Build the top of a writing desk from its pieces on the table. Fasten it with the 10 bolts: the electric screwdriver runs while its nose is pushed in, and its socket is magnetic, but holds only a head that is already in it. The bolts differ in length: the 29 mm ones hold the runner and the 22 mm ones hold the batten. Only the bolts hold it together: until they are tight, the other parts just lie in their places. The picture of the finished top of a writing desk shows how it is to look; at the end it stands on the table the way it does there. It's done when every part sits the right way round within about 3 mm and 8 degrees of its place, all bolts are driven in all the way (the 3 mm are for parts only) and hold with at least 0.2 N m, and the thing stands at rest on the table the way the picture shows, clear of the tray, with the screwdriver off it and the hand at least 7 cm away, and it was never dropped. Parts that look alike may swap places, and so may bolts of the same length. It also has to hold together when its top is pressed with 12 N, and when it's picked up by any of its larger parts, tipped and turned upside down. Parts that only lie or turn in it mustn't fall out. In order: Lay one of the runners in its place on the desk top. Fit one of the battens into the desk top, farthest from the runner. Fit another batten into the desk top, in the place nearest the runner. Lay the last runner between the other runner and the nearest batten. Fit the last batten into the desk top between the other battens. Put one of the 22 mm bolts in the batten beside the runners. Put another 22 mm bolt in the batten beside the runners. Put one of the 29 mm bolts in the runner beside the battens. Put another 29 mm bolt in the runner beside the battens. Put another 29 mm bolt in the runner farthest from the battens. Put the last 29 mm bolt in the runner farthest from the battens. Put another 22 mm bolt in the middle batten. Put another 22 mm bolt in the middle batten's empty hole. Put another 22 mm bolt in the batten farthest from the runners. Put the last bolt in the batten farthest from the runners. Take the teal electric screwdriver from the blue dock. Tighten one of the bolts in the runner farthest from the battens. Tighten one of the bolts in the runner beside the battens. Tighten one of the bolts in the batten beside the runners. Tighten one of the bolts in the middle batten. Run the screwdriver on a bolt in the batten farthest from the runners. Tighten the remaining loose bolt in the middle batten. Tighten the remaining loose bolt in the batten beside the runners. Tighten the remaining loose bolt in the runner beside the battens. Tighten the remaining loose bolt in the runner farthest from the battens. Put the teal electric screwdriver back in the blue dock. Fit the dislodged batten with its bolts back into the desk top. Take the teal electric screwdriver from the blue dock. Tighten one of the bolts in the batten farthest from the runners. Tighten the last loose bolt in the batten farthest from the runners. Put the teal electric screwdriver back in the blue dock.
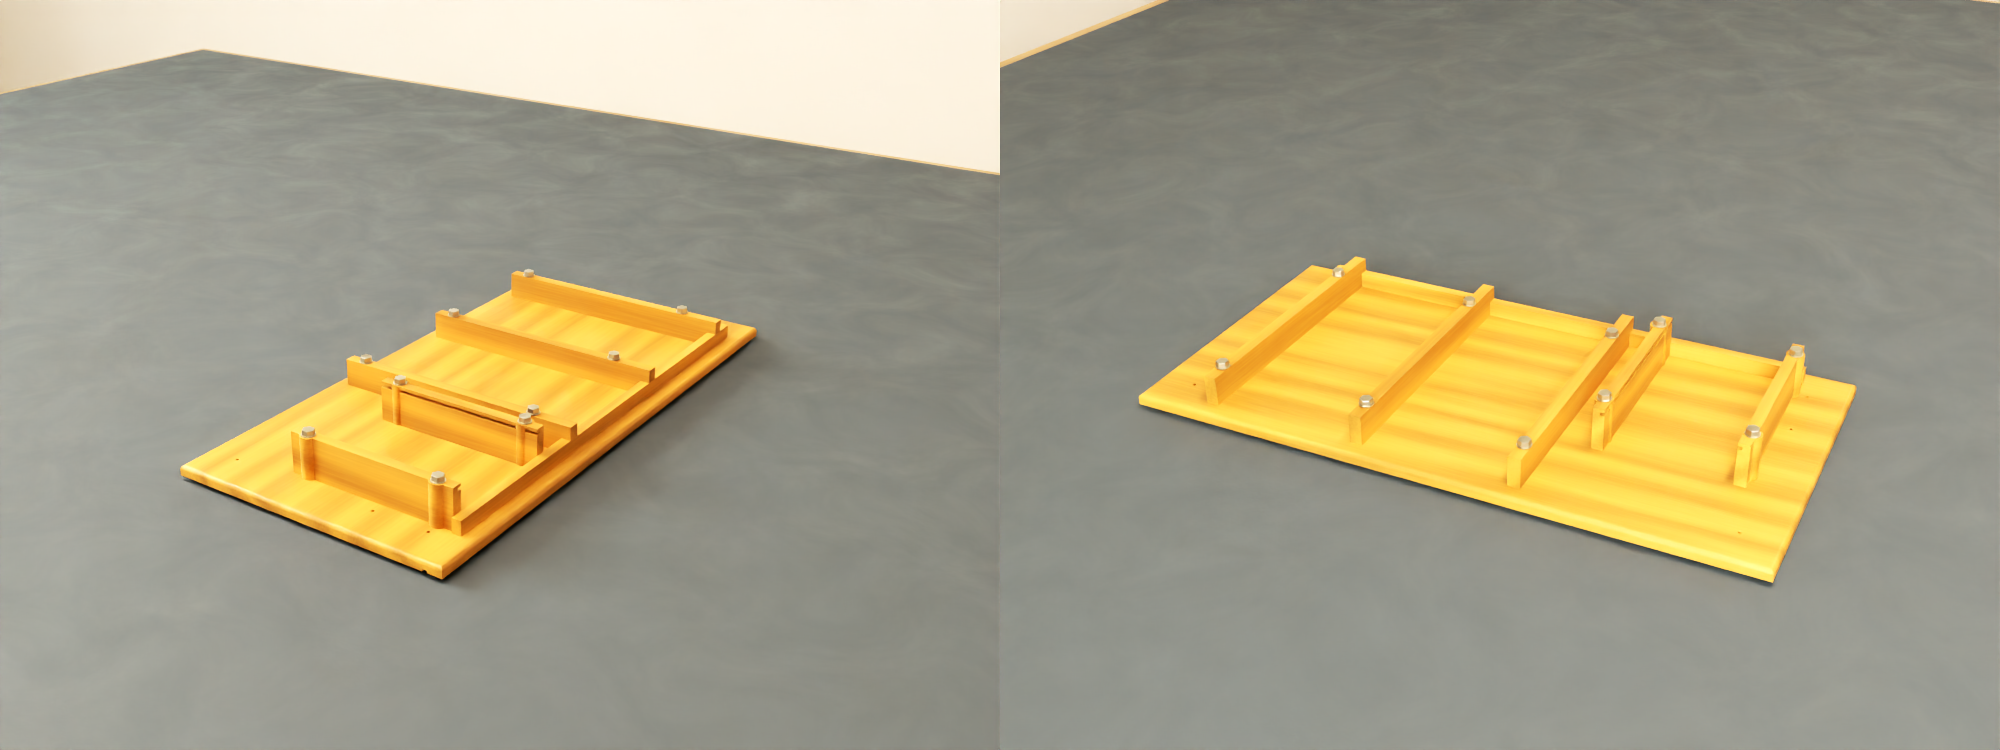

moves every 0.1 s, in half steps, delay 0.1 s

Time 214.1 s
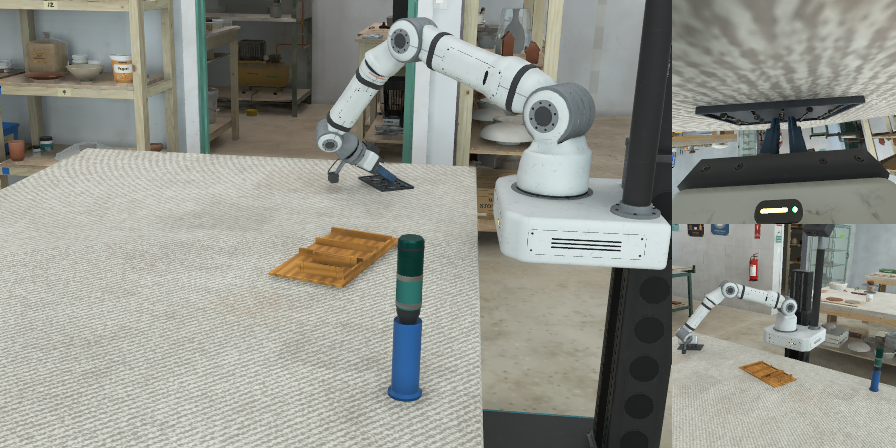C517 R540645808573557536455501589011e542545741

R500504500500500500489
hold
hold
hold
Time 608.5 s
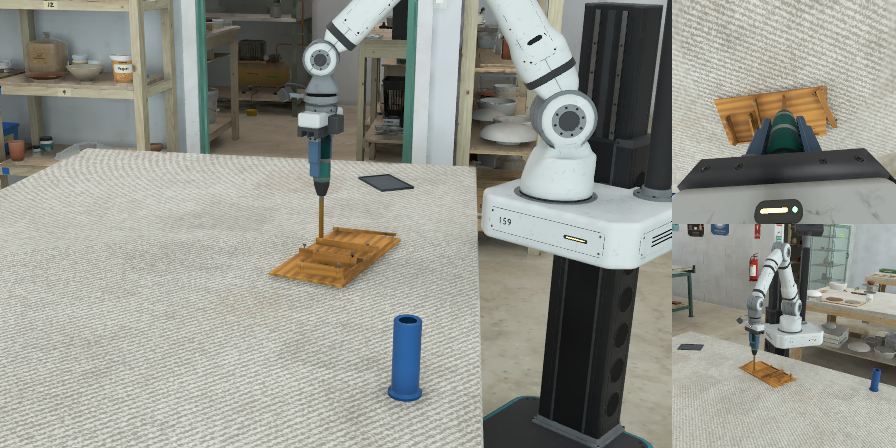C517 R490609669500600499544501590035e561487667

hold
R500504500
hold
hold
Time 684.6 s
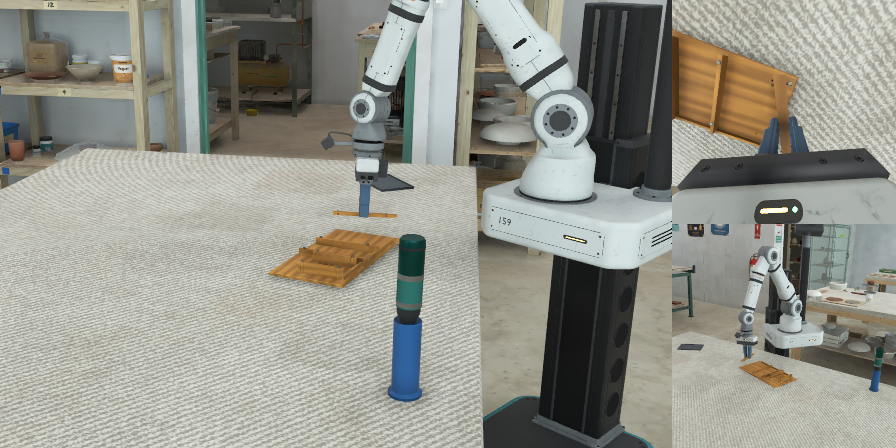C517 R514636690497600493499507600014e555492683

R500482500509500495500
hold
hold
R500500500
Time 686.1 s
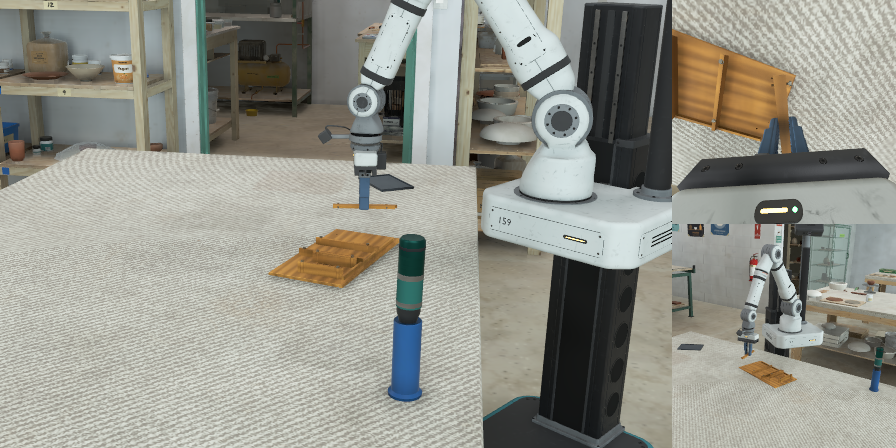C517 R515632690500600499500501600014e557490680

R499500503 B500500508
R500500504500502500500 B500500512
B500500514
R501500506500502500500 B500500516
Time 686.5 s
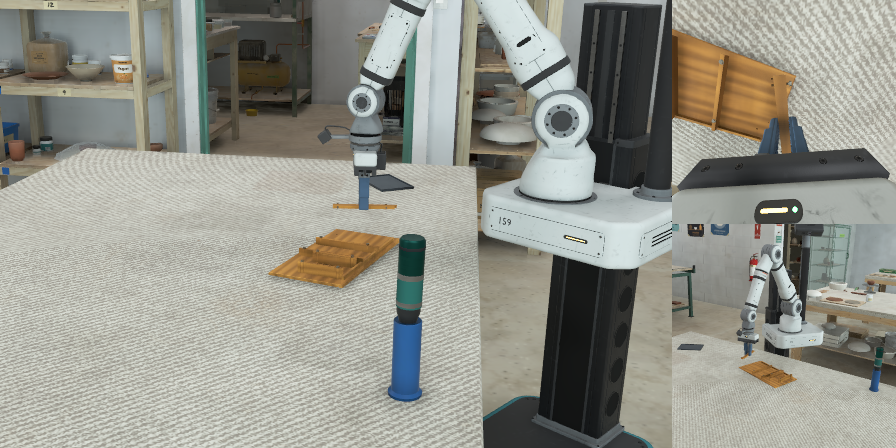C517 R514632689500600499499501600014e557490679

R502500508 B500500517
R502500512500504500500 B500500519
R503498514 B500500520
R503500517500504500500 B500501522
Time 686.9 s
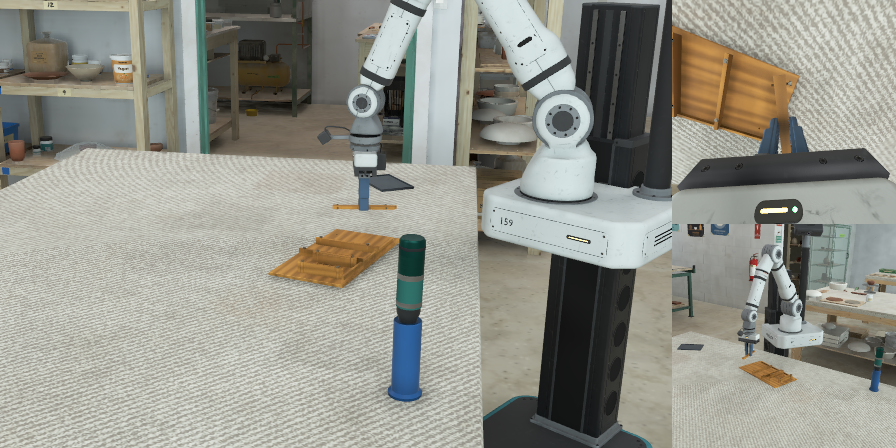C517 R514632688500600499498501600014e557490679

R503500519500506500500 B500501524
R503500517502506499500 B499501526
R503498519502506499500 B499501528
R504500523500506500500 B500501530
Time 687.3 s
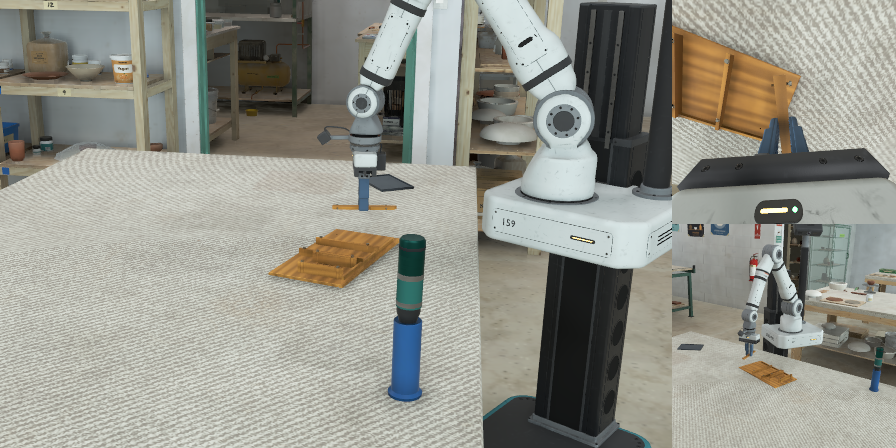C517 R514632688501600499498501600014e557490678

R504500523500506500500 B501501531
R503500526500506500500 B501501532
R504500528500508500500 B500501532
R505500529500508500500 B499501533
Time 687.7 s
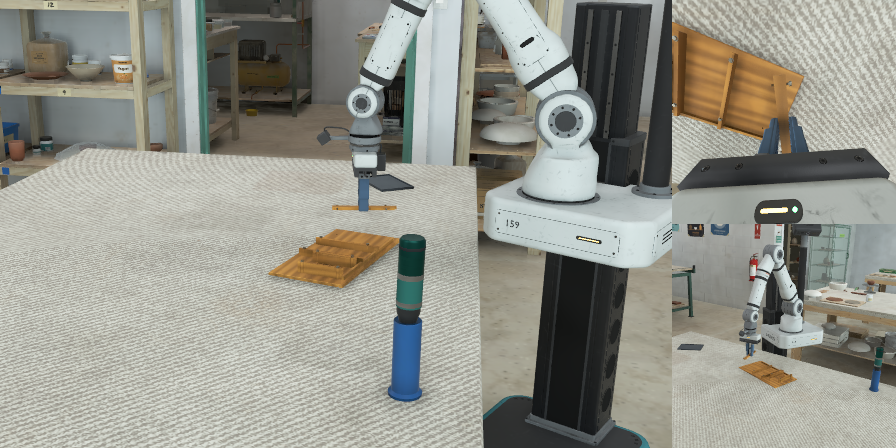C517 R514632686501600499496501600014e558491677

R506500531500508500500 B499501535
R505500529500508500500 B500501536
R503500530500508500500 B500501538
R504500532501508502500 B500501538
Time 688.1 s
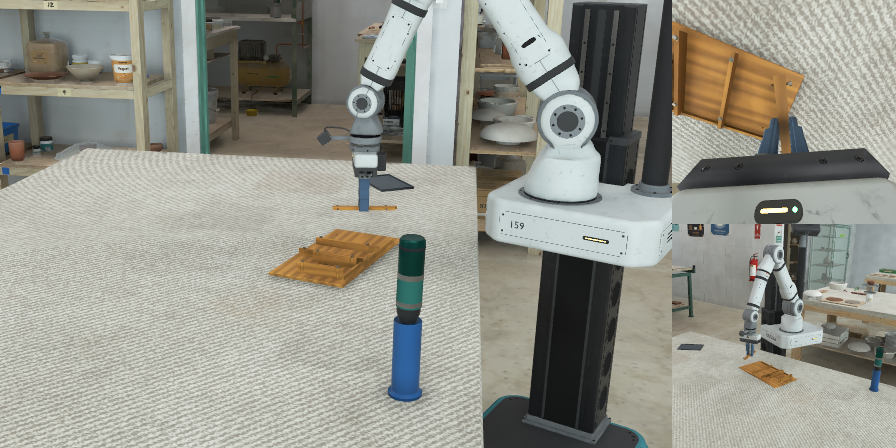C517 R514632686501600499496501600014e558491677

R504500537501510502500 B500501538
R503500535502510499500 B500501539
R504500537502510499500 B500501539
R504500537500510500500 B500501540
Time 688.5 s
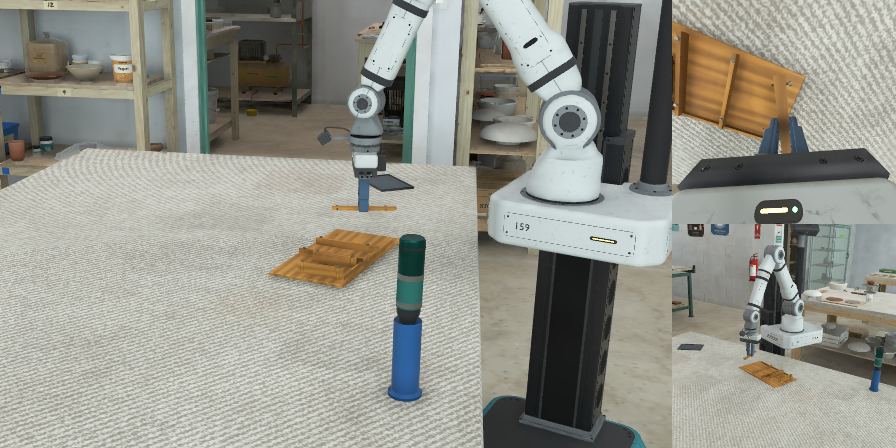C517 R514632686501600500496500600014e559491676

R504500537500510500500 B499501540
R504500537500510500500 B499501541
R506500536500510500500 B500501541
R506500536500510500500 B500501540
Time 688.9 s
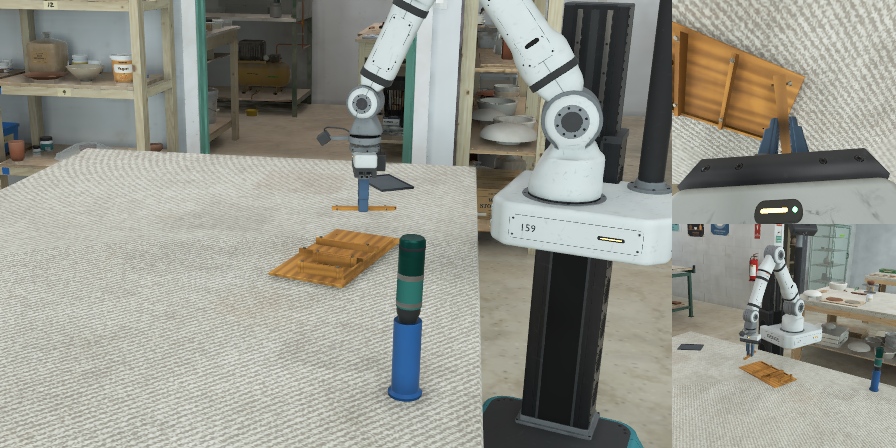C517 R514632686500600499496501600014e559491676

R505500538500510500500 B500501540
R504500541500510500500 B500501540
R505500538502510499500 B500501538
R504500537502510499500 B499500538
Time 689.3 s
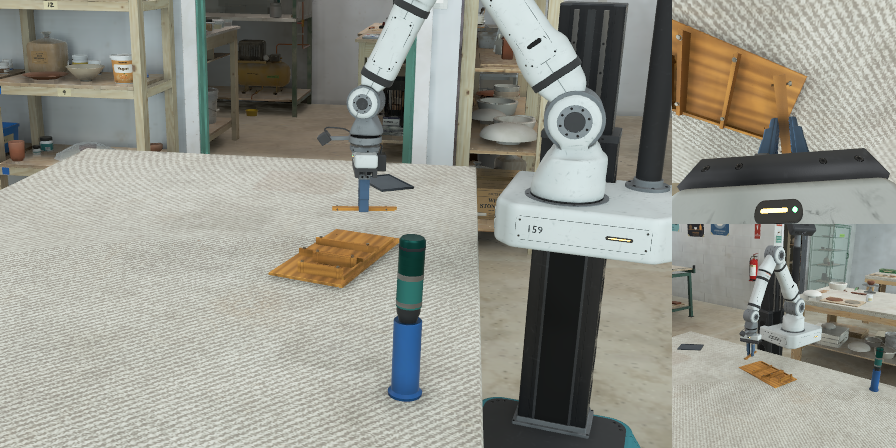C517 R514632685500600499496501600014e560492676

R504500537500510500500 B499500538
R504500537500510500500 B499500538
R504500537500508500500 B500500537
R503500535500508500500 B500500536
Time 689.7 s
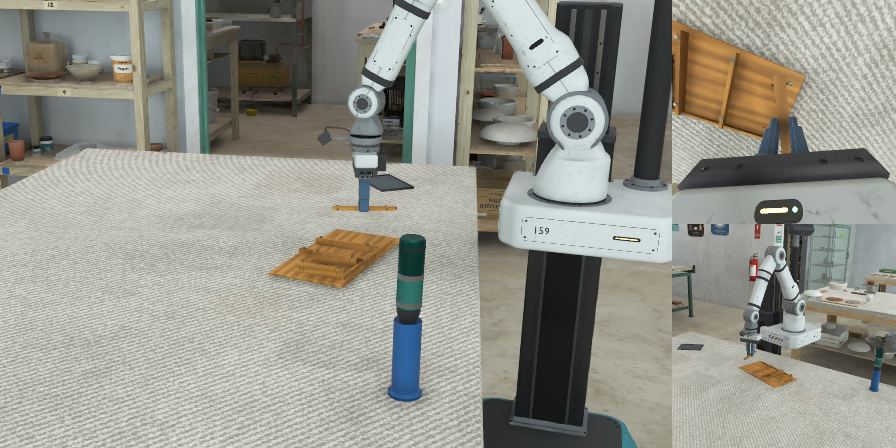C517 R514632686500600499496501600014e561492676

R504500532500510500500 B500500535
R502500533502510499500 B500499535
R502500533502508499500 B500499533
R503498530500508500500 B499499532
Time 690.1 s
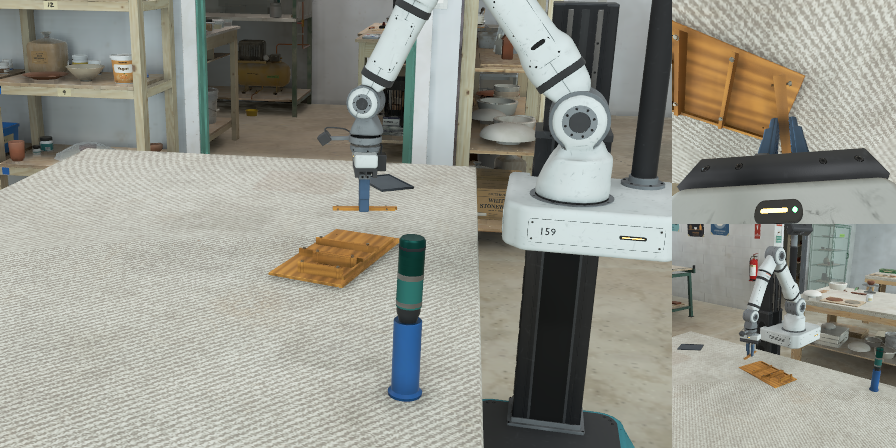C517 R514632686501600500496500600014e561493676

R503498530500508500500 B499499530
R503500530501508502500 B500499528
R504500528501508502500 B500498527
R504500528500508500500 B500498525
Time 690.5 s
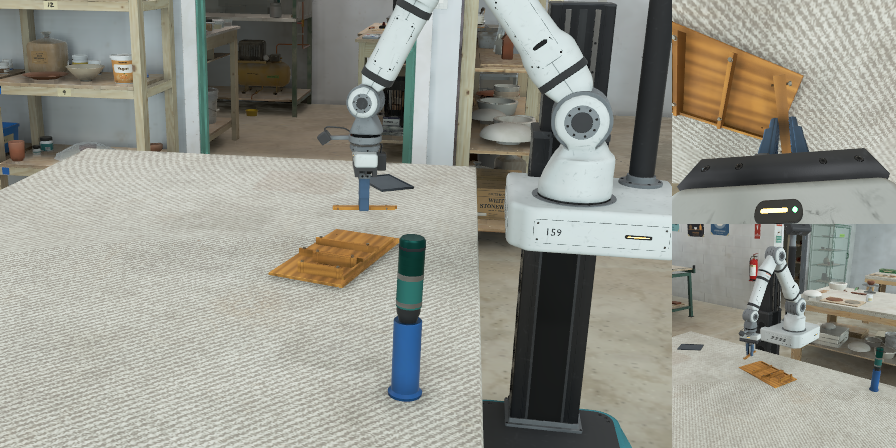C517 R514632687500600500497500600014e562493676

R501500527500506500500 B500498524
R501500522500506500500 B500498522
R503500521500506500500 B500497520
R502500520500506500500 B500497519
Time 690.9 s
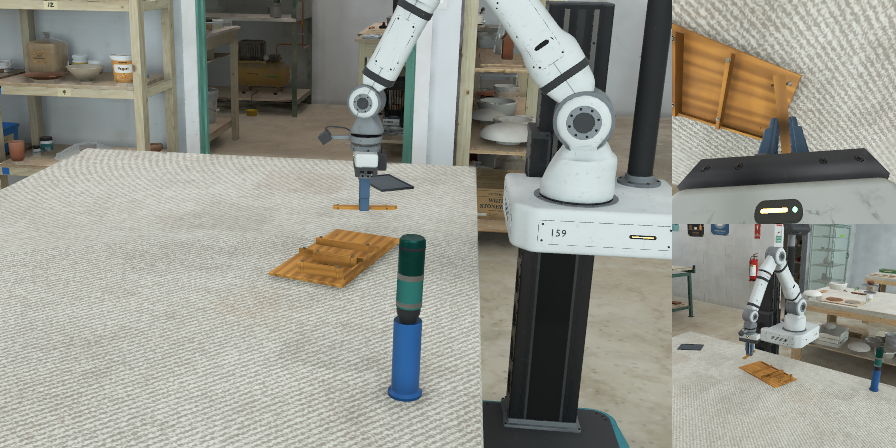C517 R514632688500600499498501600014e563493676

R503500517 B500497517
R502500515500504500500 B500497514
R502500515500504500500 B500497512
R499500514500504500500 B500496510
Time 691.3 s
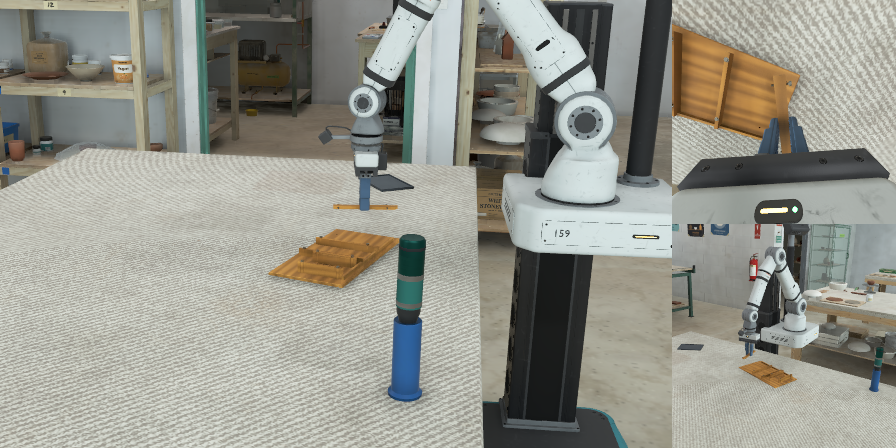C517 R515632688500600499498501600014e563493677

R500500512
R499500507500502500500
hold
R499500503 B501496504
